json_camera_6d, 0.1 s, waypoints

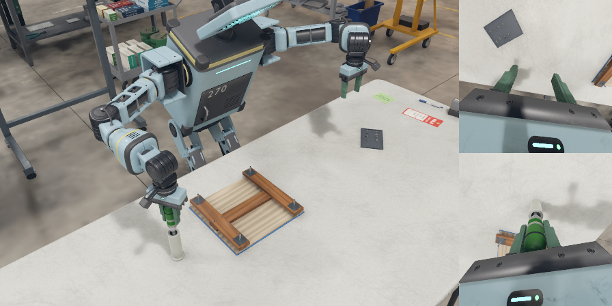R -181 203 1314, 4 80 60, -92 -20 33, 31. L 481 -243 1683, 4 80 60, -79 39 -47, 69. Base. Camera 1122, -4 -80 -60
{"right": {"position": [-0.181, 0.203, 1.314], "rotation": [-0.381, 0.570, -0.728, -0.923, -0.197, 0.329], "gripper": 0.031}, "left": {"position": [0.481, -0.243, 1.683], "rotation": [0.610, 0.455, -0.649, -0.791, 0.394, -0.468], "gripper": 0.069}, "base": [0.000, 0.000, 0.000]}

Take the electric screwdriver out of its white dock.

{"right": {"position": [-0.183, 0.148, 1.273], "rotation": [-0.375, 0.572, -0.729, -0.926, -0.195, 0.324], "gripper": 0.000}, "left": {"position": [0.481, -0.243, 1.683], "rotation": [0.608, 0.453, -0.652, -0.792, 0.392, -0.467], "gripper": 0.069}, "base": [0.000, 0.000, 0.000]}
